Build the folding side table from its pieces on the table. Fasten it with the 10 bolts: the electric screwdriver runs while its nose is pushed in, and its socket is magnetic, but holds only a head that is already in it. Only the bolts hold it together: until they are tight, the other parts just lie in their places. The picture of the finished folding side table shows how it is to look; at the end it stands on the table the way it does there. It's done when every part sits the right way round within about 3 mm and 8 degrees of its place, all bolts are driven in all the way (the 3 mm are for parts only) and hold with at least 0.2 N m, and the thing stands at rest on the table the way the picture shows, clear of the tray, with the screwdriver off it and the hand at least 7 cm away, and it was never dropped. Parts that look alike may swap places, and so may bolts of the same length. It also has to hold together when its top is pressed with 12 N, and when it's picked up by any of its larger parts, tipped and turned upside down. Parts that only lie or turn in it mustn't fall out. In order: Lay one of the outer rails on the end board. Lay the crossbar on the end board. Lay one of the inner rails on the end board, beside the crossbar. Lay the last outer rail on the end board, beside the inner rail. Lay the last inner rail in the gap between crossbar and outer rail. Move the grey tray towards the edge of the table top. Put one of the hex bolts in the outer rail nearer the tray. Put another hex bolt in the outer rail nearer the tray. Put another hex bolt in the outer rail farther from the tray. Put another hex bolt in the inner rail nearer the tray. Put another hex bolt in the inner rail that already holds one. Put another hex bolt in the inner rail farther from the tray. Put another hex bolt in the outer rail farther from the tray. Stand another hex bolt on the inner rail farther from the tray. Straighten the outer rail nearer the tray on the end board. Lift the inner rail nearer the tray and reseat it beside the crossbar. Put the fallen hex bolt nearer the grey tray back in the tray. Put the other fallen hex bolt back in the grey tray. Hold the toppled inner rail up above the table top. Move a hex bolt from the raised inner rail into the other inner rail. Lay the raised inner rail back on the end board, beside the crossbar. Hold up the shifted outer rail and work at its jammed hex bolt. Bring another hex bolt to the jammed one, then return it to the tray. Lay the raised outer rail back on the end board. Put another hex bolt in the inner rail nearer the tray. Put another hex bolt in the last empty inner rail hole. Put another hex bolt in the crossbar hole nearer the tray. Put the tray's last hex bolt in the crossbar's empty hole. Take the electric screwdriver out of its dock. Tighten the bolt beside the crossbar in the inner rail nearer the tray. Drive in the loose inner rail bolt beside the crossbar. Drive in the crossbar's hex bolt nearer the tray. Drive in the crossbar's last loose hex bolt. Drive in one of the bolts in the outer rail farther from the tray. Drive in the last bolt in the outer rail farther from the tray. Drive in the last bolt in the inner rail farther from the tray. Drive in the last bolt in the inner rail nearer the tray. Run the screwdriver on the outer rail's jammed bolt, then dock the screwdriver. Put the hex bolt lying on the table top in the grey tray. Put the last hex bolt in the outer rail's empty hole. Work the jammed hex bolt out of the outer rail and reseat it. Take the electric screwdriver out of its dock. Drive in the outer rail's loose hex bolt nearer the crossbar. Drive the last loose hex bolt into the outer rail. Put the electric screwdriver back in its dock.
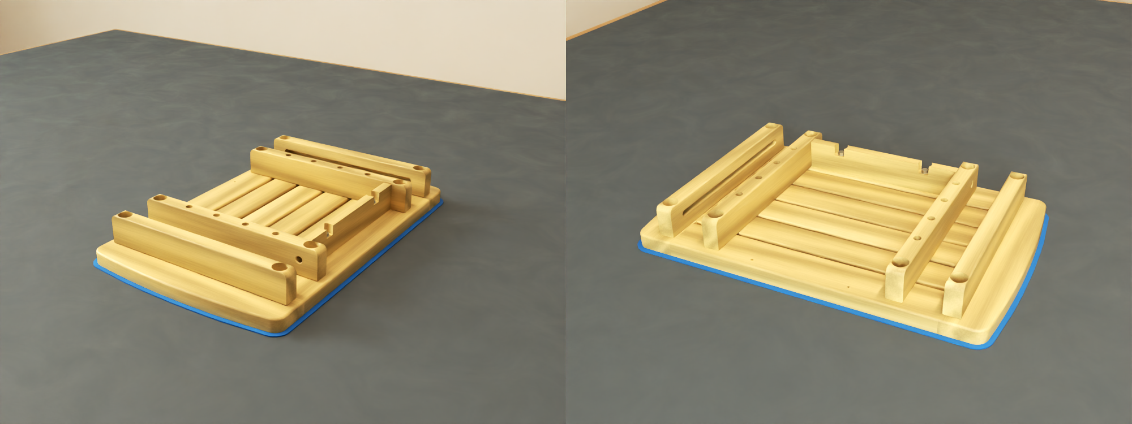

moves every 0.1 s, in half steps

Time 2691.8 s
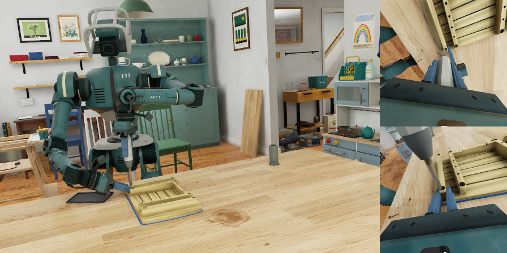C509 R438604556585543531534501406013e352569601 L437570557493600501479500402030e502524599

hold
hold
hold
hold
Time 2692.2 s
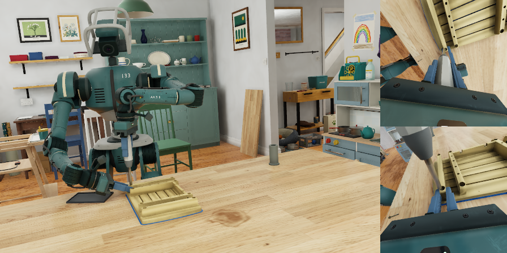C509 R438604555585543531534501406013e352569601 L437570557493600501479500402030e502524599

hold
hold
hold
hold
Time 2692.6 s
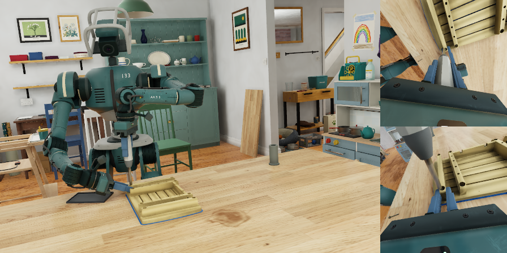C509 R438604556585543531534501406013e352569601 L437570557493600501479500402030e502524599

hold
hold
hold
hold
